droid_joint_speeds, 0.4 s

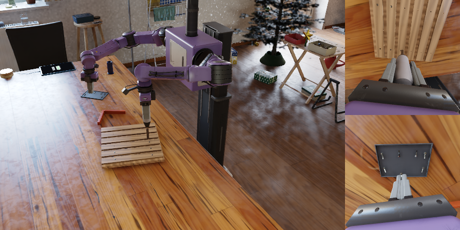R joints 66 60 106 89 47 99 119, 547 -352 50, 4 0 -100, -85 53 -4, 2. L joints 134 64 49 123 76 96 1, 421 260 185, -1 -1 -100, -34 -94 1, 37. Torso joints 699. Base. Camera 883 1519 987, -37 -77 -52, -90 43 0

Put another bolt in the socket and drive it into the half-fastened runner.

[-0.12, 0.11, 0.01, 0.52, 0.00, -0.56, -0.41, 1.00, -0.37, -0.69, 0.33, -0.66, 0.54, -0.11, -0.52, 0.71, 0.001, 0.000, 0.000, 0.000]
